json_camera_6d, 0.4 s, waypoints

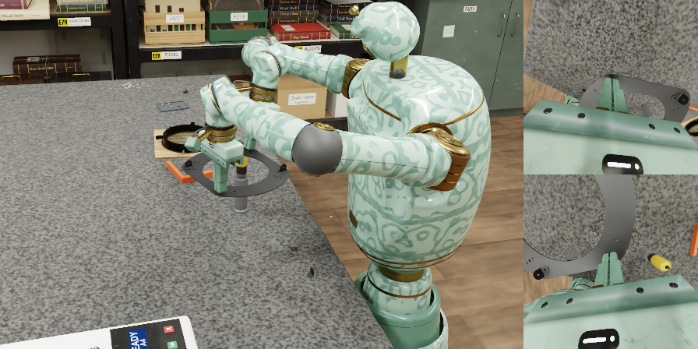R -30 -78 1624, -24 92 32, -59 -40 70, 1. L -93 26 1429, -3 88 47, -59 -40 70, 1. Base. Camera 975, 4 -88 -47
{"right": {"position": [-0.030, -0.078, 1.624], "rotation": [-0.773, 0.026, -0.634, -0.590, -0.400, 0.702], "gripper": 0.001}, "left": {"position": [-0.093, 0.026, 1.429], "rotation": [-0.804, 0.259, -0.536, -0.594, -0.398, 0.699], "gripper": 0.001}, "base": [0.000, 0.000, 0.000]}

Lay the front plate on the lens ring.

{"right": {"position": [-0.030, -0.079, 1.624], "rotation": [-0.773, 0.022, -0.634, -0.587, -0.402, 0.703], "gripper": 0.000}, "left": {"position": [-0.092, 0.026, 1.428], "rotation": [-0.807, 0.254, -0.533, -0.590, -0.396, 0.704], "gripper": 0.000}, "base": [0.004, -0.019, -0.012]}
